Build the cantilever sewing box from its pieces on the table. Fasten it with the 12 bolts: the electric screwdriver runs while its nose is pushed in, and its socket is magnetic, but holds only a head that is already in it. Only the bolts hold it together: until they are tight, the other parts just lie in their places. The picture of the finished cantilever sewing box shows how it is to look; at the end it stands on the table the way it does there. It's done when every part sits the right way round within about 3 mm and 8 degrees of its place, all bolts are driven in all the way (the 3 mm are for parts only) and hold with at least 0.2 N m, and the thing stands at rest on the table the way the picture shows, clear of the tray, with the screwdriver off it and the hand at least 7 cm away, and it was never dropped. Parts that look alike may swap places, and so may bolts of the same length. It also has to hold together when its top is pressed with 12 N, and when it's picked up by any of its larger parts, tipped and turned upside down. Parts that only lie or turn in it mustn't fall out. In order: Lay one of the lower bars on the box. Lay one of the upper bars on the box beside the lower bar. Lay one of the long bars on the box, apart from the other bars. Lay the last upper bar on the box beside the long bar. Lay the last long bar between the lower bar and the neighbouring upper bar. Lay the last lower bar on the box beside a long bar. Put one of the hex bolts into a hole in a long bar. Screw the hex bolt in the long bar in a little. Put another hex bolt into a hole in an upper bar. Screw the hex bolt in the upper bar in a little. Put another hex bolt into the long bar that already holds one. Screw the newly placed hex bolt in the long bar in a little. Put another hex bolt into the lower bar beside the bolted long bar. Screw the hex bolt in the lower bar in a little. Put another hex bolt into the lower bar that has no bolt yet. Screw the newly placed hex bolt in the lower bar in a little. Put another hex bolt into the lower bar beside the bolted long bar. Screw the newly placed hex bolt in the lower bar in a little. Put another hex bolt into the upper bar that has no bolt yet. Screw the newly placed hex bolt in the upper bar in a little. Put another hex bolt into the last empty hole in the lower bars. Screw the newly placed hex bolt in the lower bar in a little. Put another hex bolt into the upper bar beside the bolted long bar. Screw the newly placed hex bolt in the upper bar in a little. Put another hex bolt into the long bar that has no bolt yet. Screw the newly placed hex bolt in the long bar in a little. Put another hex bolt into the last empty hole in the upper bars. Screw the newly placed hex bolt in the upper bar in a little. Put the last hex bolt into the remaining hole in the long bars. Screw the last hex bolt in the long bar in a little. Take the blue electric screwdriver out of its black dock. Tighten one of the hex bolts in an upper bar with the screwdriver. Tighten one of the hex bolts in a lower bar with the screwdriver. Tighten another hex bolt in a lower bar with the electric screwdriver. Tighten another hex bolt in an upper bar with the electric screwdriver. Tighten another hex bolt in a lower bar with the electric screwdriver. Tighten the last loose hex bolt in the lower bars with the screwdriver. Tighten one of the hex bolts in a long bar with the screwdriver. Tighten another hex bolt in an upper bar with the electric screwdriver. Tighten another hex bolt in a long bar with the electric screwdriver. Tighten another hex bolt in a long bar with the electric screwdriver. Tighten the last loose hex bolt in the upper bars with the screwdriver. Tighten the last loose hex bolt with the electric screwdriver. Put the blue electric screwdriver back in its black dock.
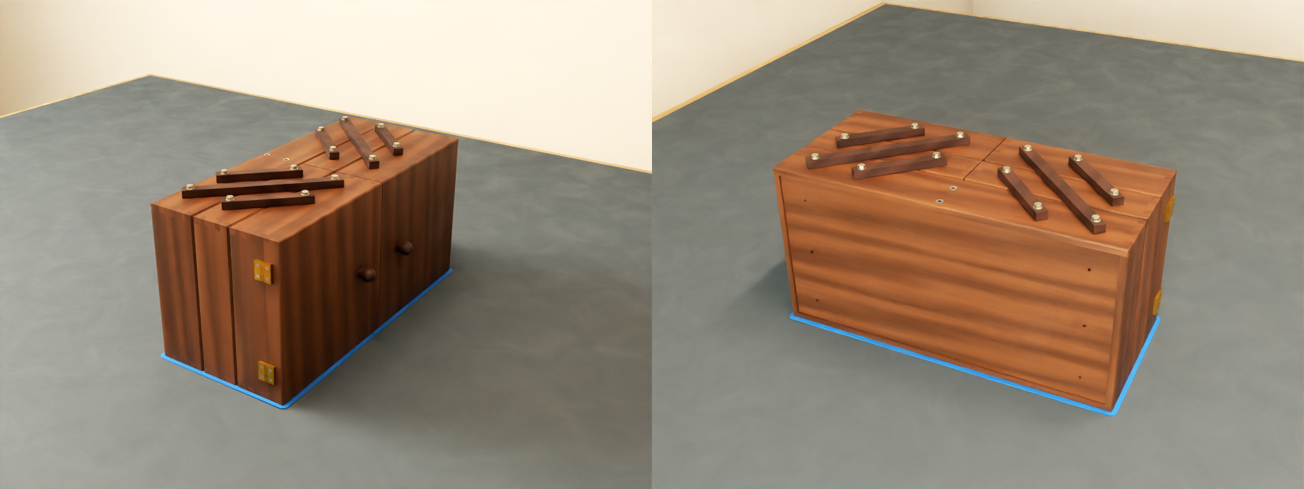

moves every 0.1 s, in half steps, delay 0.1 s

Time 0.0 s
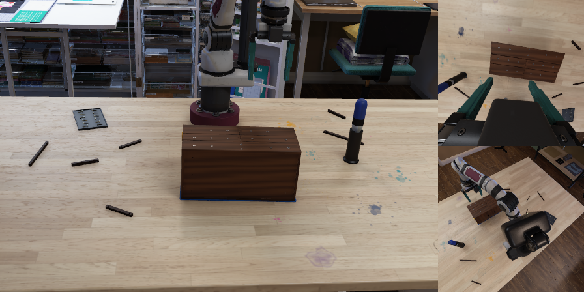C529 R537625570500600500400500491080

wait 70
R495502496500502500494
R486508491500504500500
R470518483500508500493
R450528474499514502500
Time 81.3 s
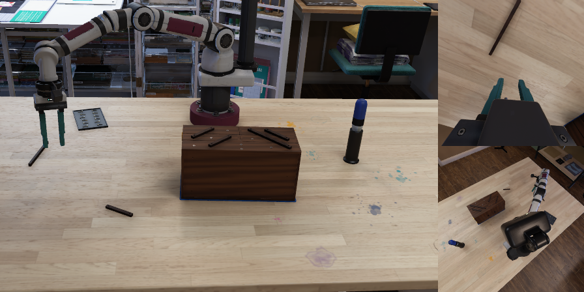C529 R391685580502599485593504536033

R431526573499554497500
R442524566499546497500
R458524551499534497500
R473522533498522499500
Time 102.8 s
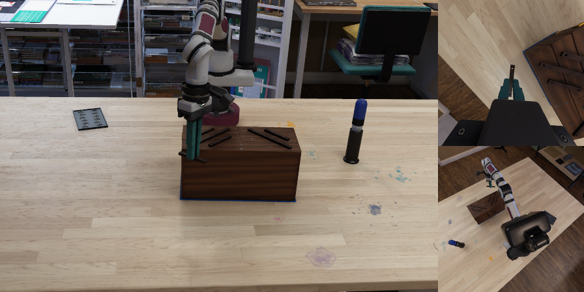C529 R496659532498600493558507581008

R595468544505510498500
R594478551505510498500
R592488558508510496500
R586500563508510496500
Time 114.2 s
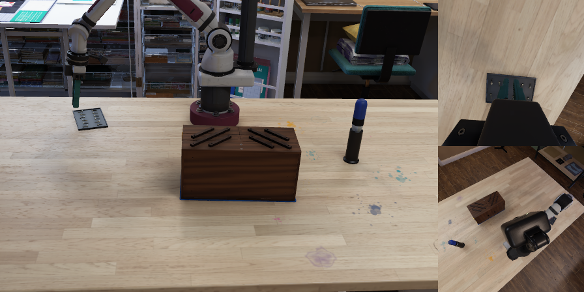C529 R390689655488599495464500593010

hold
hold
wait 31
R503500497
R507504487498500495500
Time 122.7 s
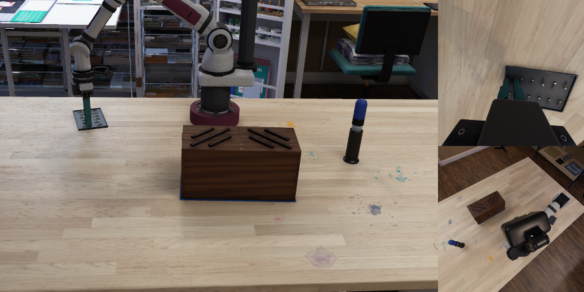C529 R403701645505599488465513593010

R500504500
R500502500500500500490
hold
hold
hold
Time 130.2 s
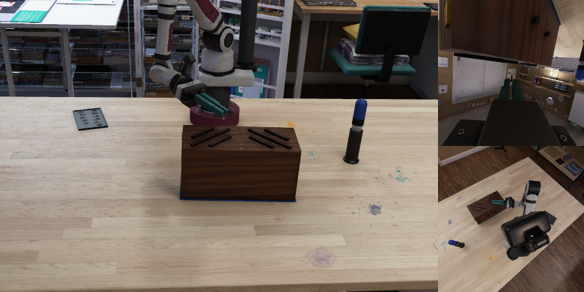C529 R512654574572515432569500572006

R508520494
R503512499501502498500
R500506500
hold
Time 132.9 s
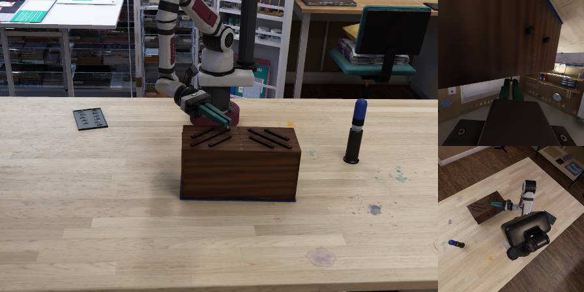C529 R513659573570513430571497571006

R500504500
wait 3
R499504502
hold
hold
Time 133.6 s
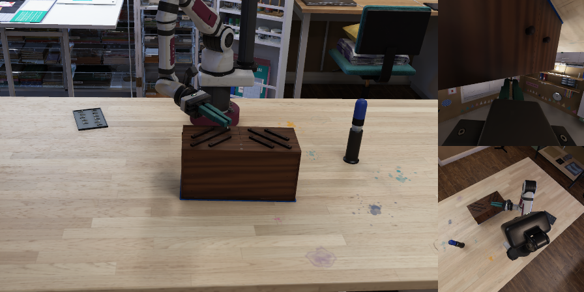C529 R513659573570513430571497571006

hold
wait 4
R500502500
R502504501
R502504501
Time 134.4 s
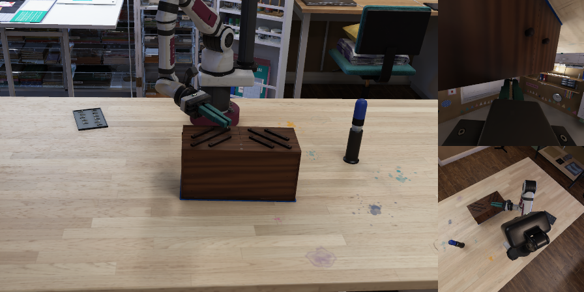C529 R513659573570514430571497571006

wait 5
R501502498
hold
hold
R502502501
R500502500
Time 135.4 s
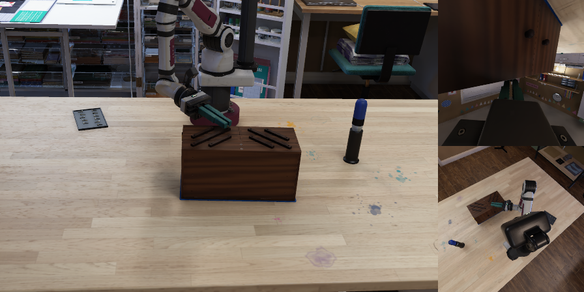C529 R513660573570514430571497571006

hold
R499502497
hold
R501502498
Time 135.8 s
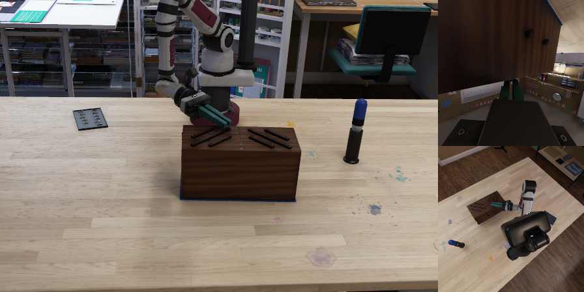C529 R513660573571514430570497571006

hold
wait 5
R501502498500502500514
R501502498500502500507
hold
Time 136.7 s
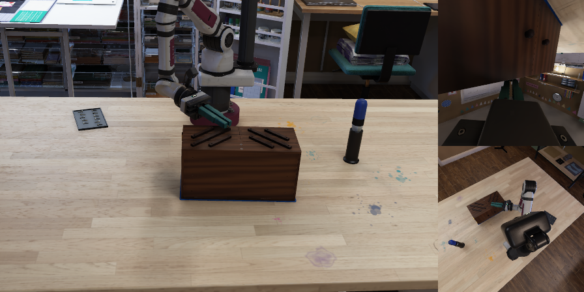C529 R513660573570513430571497570006

hold
R500498500
R500496500
R500492500499496502500
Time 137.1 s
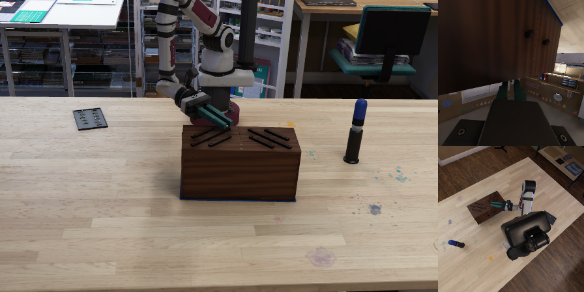C529 R513660573570514430571497570013

R502488501496490505500
R502486501492480510503
R504486499486468516500
R504490501482456521500
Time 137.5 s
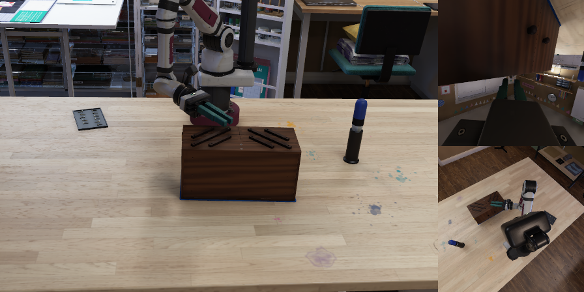C529 R513658573574515435566502575013

R502494505480450527500
R500498506479446529500
R501500504477446530500
R499500502475446529500
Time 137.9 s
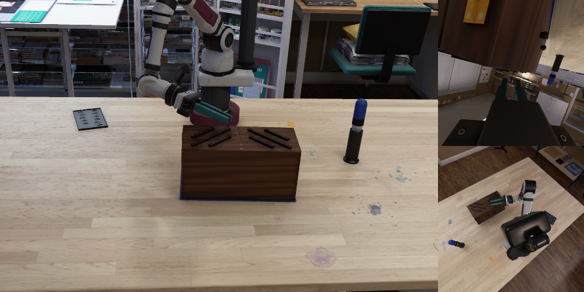C529 R514657574591524466528526593016

R499500502475446529500
R499500502475448529500
R501500503474448531500
R501500503472448530500
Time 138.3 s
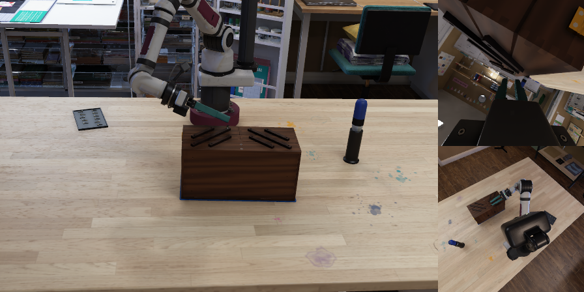C529 R513657575591541497483544588016

R500500500470448530500
R500502500470448530500
R500502500470448530500
R501504498470448530500
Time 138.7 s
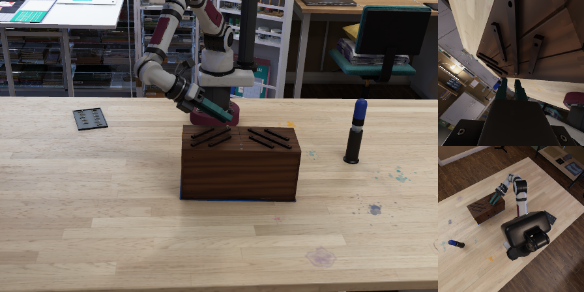C529 R513657575576562519442552562016

R501504498470450530500
R500504500468450529500
R497504501468450529500
R497506501468450529500
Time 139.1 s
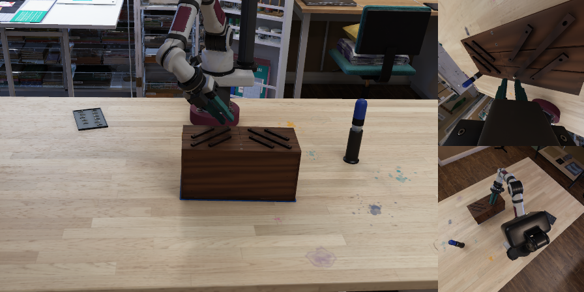C529 R513658575551581527414547522016

R498506499468450529500
R500508500468450529500
R500508500466450528500
R498506499466452528500
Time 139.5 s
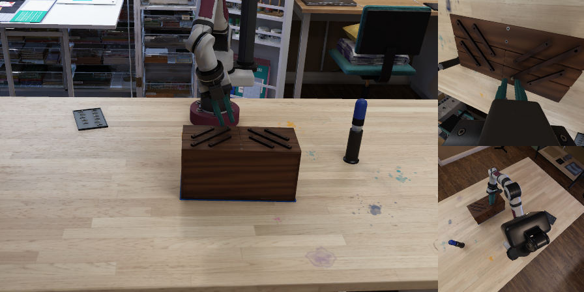C529 R513659575527594522406530484016

R498504499470458525500
R501502498476464521500
R503500499482474515500
R502500501488484509500
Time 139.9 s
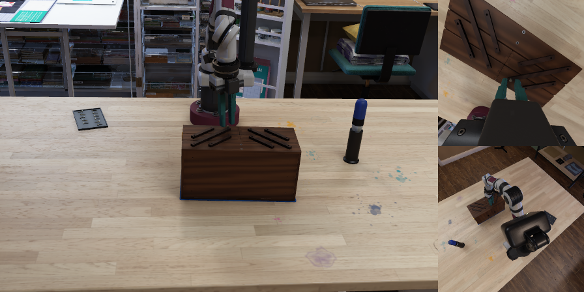C529 R513660575505600505413506451016

R500500500
hold
hold
hold
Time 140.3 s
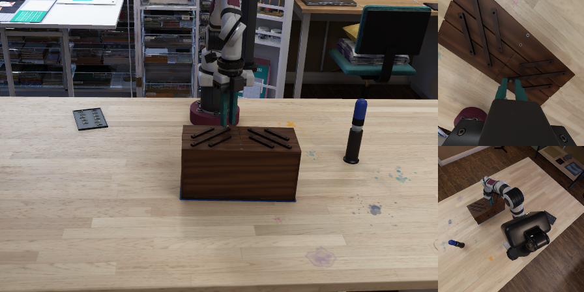C529 R513660574501600500417501444016

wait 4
R500502500
R500506500499500502500
R500508500
hold
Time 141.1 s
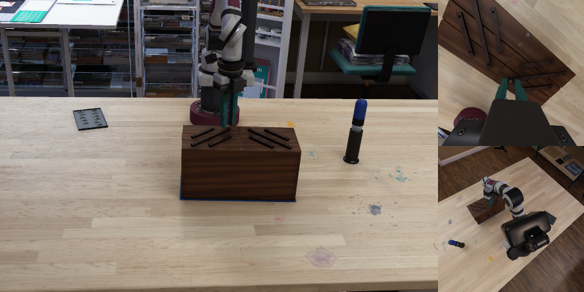C529 R513661574500600500417500444016

R500502500500500500484
R500500500
hold
hold
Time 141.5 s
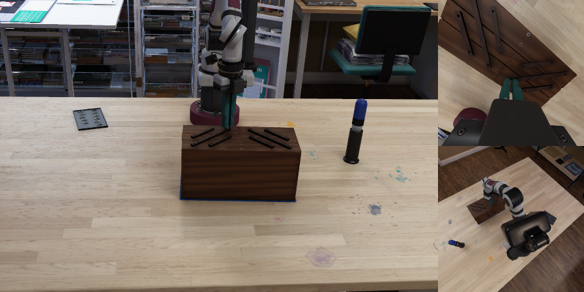C529 R513661574500600500417500444005

R500500500500486500507
R500498500500450500500
R500498500500420500500
R500500500500408500500
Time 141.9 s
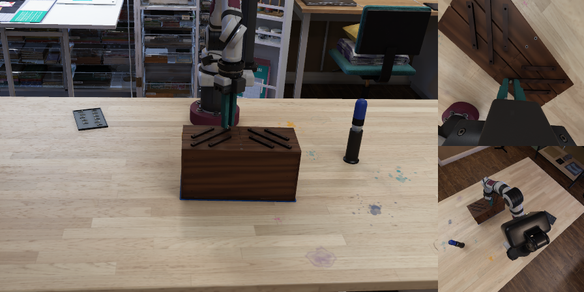C529 R513661574500600500439500421012

R500500500500406500500
R500500500498406499500
R500500500498422499500
R500500500500456500500
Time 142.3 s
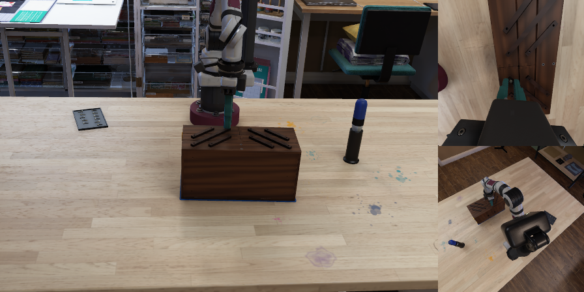C529 R512661574500600500494500400012

R500500500500486500488
hold
hold
hold
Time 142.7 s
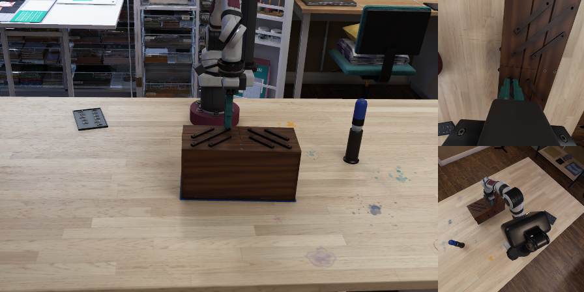C529 R512661574500600500506500400005

R500500500500486500507
R500500500500450500500
R500500500500420500500
R500500500500408500500
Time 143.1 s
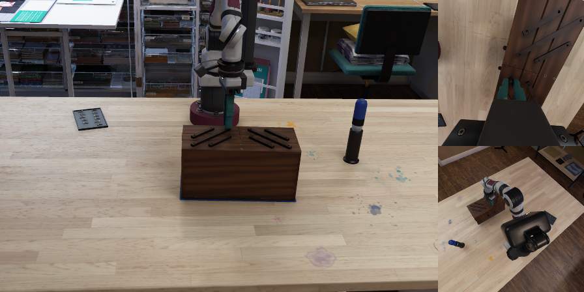C529 R512661574500600500538500407012

R500500500500406500500
R500500500498404499500
R500500500498420499500
R500500500500456500500
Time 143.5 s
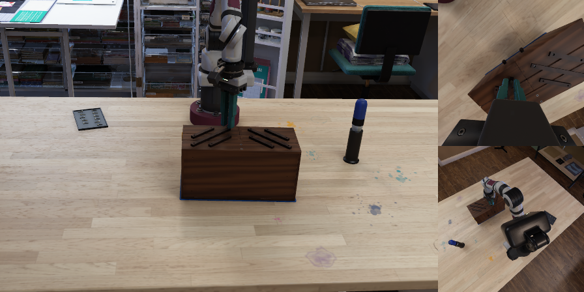C529 R512661574500600500583500445012

R501500498500486500488
hold
hold
hold
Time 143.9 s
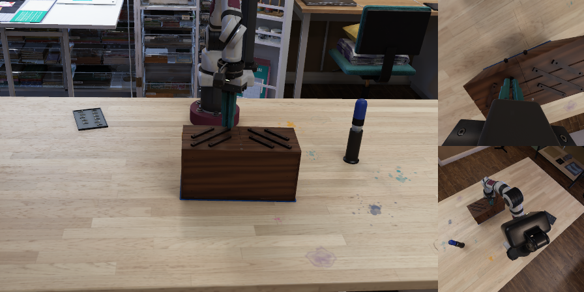C529 R512661574500600500590500455005

hold
R499502502
R499504502500518500500
R499504502500560500500
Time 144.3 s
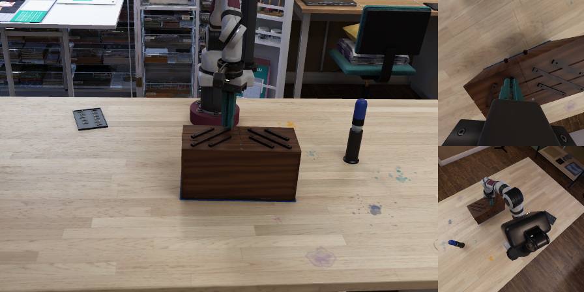C529 R512661574500600499589500454004

R499504502502596501500
R499504502502612501500
R499504502502616501500
R500504500502614501500
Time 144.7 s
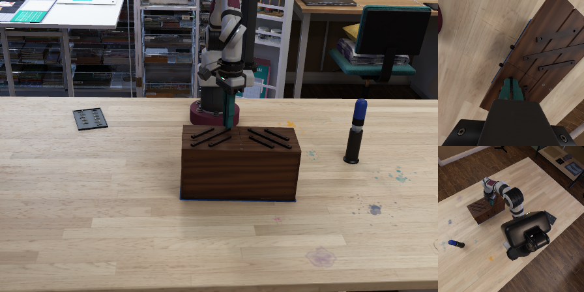C529 R512661574500600499530499404004

R500504500502614501500
R500504500500614500500
R500504500500614500500
R501504498501616498500
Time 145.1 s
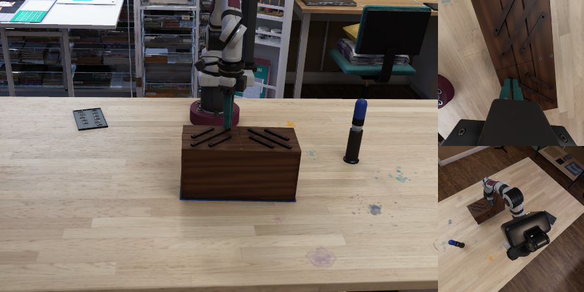C529 R513661575500600500450500414004

R501504498501616498500
R501504498500614500500
R501504498500614500500
R501504496500614500500
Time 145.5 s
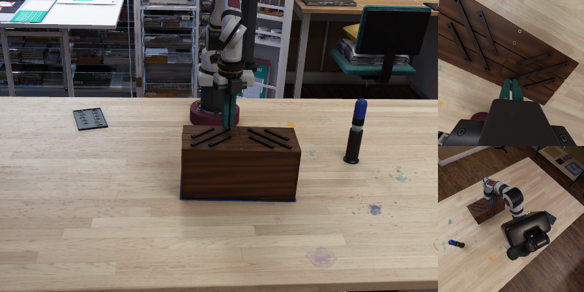C529 R513661575500600500402500480004

R499504496500614500500
R499504496498614499500
R499504497498614499500
R499504497499616502500
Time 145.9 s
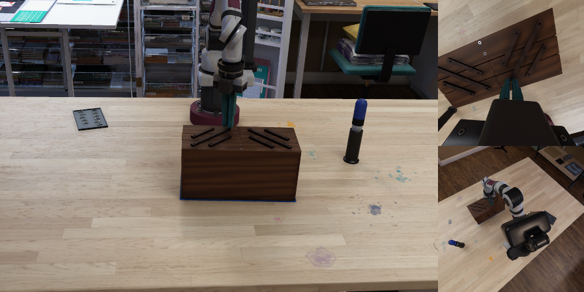C529 R514661574501600500419500559004

R499504497499616502500
R499504497499614502500
R497504497500614500500
R499504497500614500500
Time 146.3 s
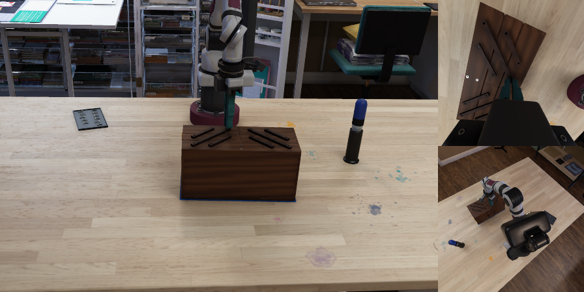C529 R514662574500600500479500598004

R498504499499614502500
R498504499499614502500
R498504499500616500500
R498504499502616501500
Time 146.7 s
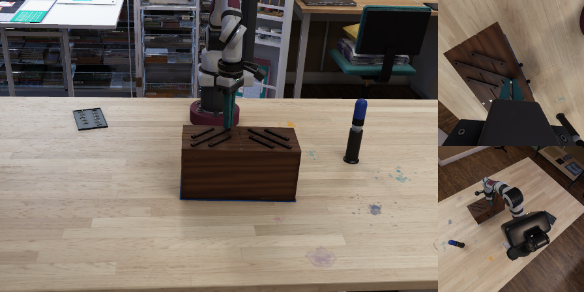C529 R513662573501600500567500574004

R498504499501614503500
R498504499499614502500
R498504499500596500500
R500504500500554500500
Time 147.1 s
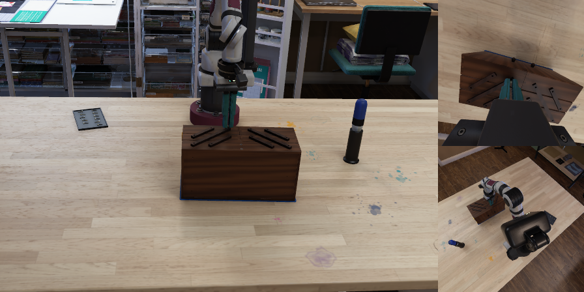C529 R513662573501600500600499505004

hold
hold
R500504500500502500500
hold
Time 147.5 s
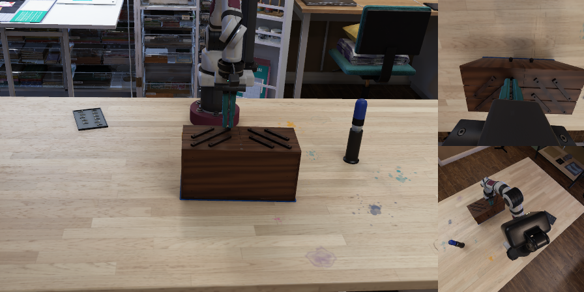C529 R513662573500600500600500497004

hold
hold
R500500500
R500498500
R500496500
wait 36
R500494500500500500514
R500494500500500500509
hold
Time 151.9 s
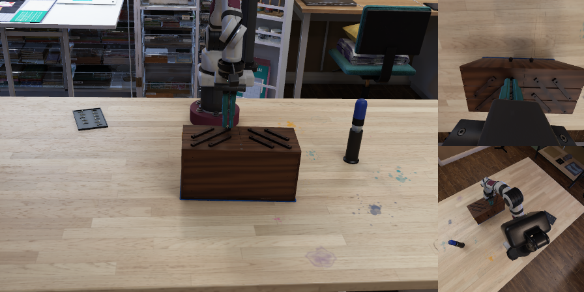C529 R513661573500600499600500497012

hold
hold
R497498501
R494492500
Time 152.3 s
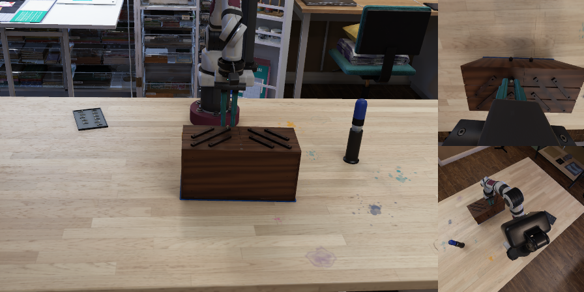C529 R513661573500600499600500497013

R480484497501504498500
R461476497501510498503
R437472499501516498500
R413472501501520498500
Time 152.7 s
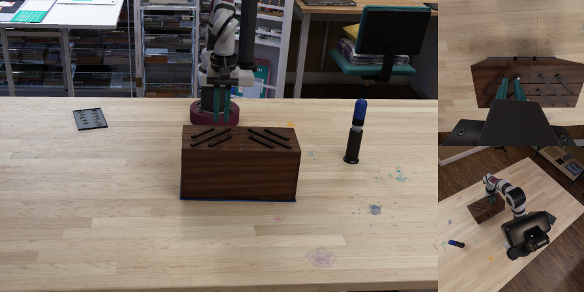C529 R504656573502600500599498490016

R395478507501522498495
R392486512501524498500
R391492520501524498500
R390500529501524498500
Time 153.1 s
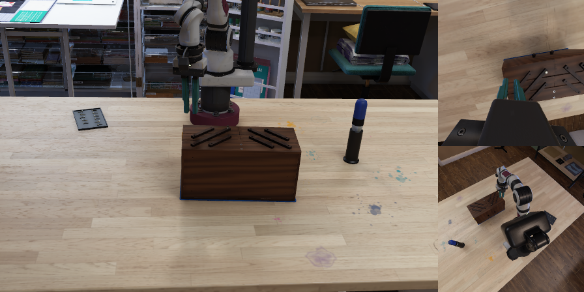C529 R482652575505600499596495473011

R393506538501526498500
R397512546500526500500
R399518551500524500500
R402522554500524500503
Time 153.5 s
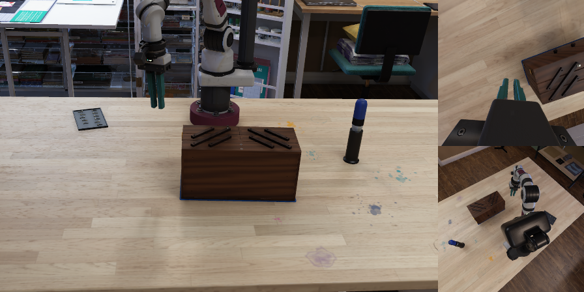C529 R460655585507600498590492456011

R404526559500526500500
R409530563500526500496
R416534568500524500500
R421540572500524500500
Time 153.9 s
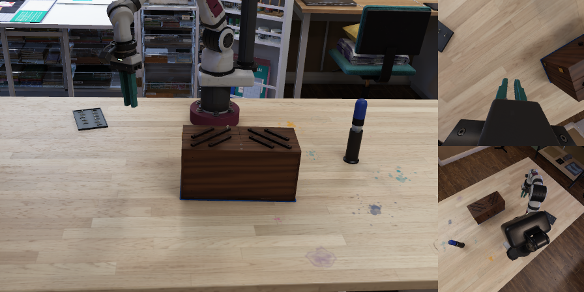C529 R441660598509599495580490441012

R426544576500524500500
R429546579500524500500
R436550583499524502500
R443552588499524502500
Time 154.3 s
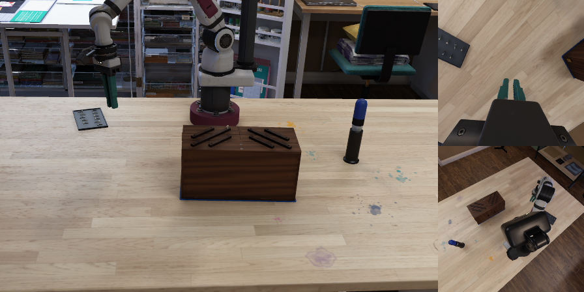C529 R427669612509599493570488429010

R449554590501524503500
R454558592501524503500
R459560591499522502500
R463562591500522500500
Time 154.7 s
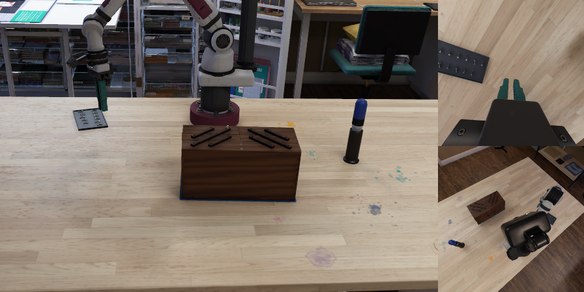C529 R416682633508599489555487417010

R475558582502520501500
R484552569501518503500
R493540549501512503500
R496526528
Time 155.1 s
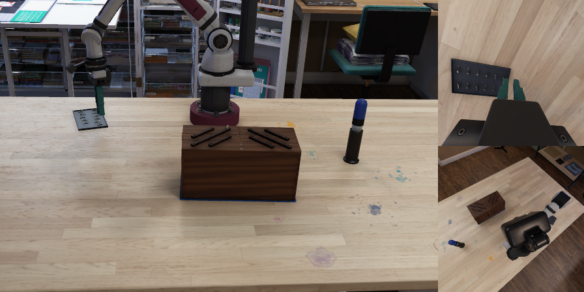C529 R412693648506599488544486411010

R498514512
R499506504502502501500
hold
hold
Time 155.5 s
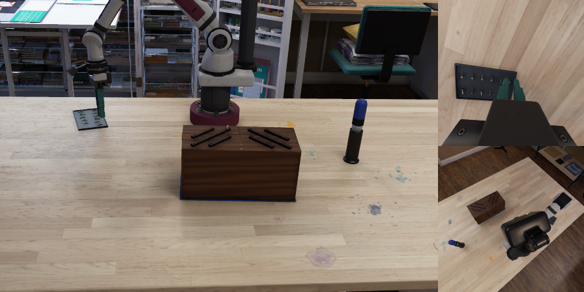C529 R412694649506599488543487411010

hold
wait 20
R496504499500498500500
R491510495
R484516492
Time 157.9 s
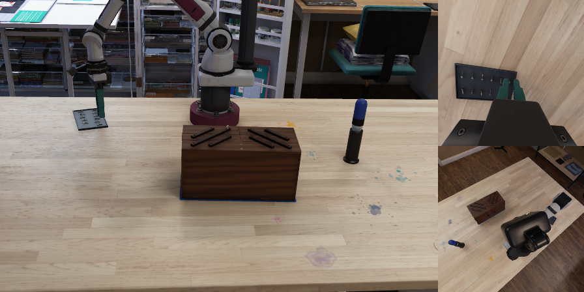C529 R411695649506599488544487411010

R481522489500498500500
R482524491
R489520496
R494514498
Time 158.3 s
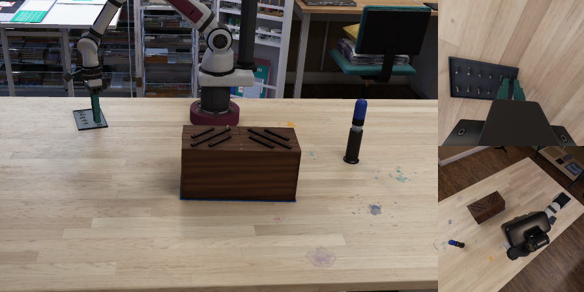C529 R407700647506599489545487411010

R499512497
hold
R500504500
hold
